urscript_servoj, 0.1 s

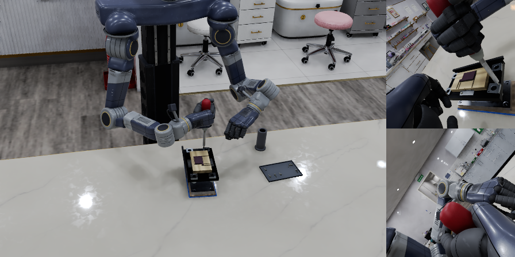R joints 44 14 -67 92 109 -80 6, 296 68 264, -78 62 10, 63 77 8, 0, tips 35 62 103, 20 35 71, 5 36 68, -9 32 63, -22 31 60. L joints 67 22 -65 107 68 -84 -53, 416 116 152, 11 -27 -96, -36 89 -29, 6, tips 17 -32 107, 18 -62 108, 6 -44 74, -10 -40 66, -21 -39 59. Torso joints 592. Base. Camera 1620 -558 1149, -76 32 -57, 38 93 2
servoj([0.7738, 0.2497, -1.1684, 1.6116, 1.9076, -1.3897, 0.1068]) # right
rq_move(255) # right
set_thumb([0.035, 0.062, 0.103]) # right
set_index([0.020, 0.035, 0.071]) # right
set_middle([0.005, 0.036, 0.068]) # right
set_ring([-0.009, 0.032, 0.063]) # right
set_little([-0.022, 0.031, 0.060]) # right
servoj([1.1691, 0.3927, -1.1391, 1.8760, 1.1851, -1.4745, -0.9226]) # left
rq_move(240) # left
set_thumb([0.017, -0.032, 0.107]) # left
set_index([0.018, -0.062, 0.108]) # left
set_middle([0.006, -0.044, 0.074]) # left
set_ring([-0.010, -0.040, 0.066]) # left
set_little([-0.021, -0.039, 0.059]) # left
set_torso([0.592])
set_base([0.000, 0.000, 0.0000])

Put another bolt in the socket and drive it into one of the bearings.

servoj([0.7740, 0.2528, -1.1681, 1.6129, 1.9058, -1.3901, 0.1066]) # right
set_thumb([0.034, 0.065, 0.102]) # right
set_index([0.022, 0.045, 0.055]) # right
set_middle([0.006, 0.045, 0.056]) # right
set_ring([-0.010, 0.043, 0.054]) # right
set_little([-0.022, 0.040, 0.049]) # right
rq_move(241) # left
set_thumb([0.017, -0.032, 0.106]) # left
set_little([-0.021, -0.039, 0.060]) # left
set_base([0.000, 0.000, 0.0002])
